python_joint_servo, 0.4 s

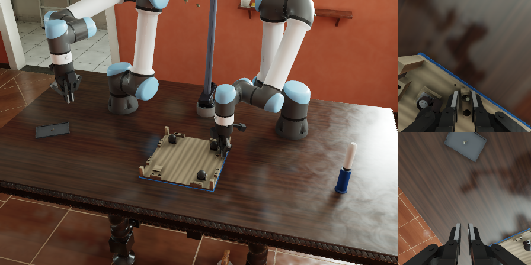R joints -23 -14 113 99 90 -83, 465 -449 276, 0 0 -100, -87 50 0, 11. L joints 22 3 138 141 89 -33, 350 154 41, -2 0 -100, 82 57 -1, 18. Camera 1724 401 1075, -80 -20 -56, -25 97 1
right.servo_j([-0.406, -0.249, 1.970, 1.722, 1.571, -1.455])
right.gripper.move(0.011)
left.servo_j([0.389, 0.060, 2.404, 2.456, 1.561, -0.577])
left.gripper.move(0.018)

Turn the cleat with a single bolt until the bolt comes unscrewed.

left.servo_j([0.390, 0.059, 2.404, 2.455, 1.561, -0.577])
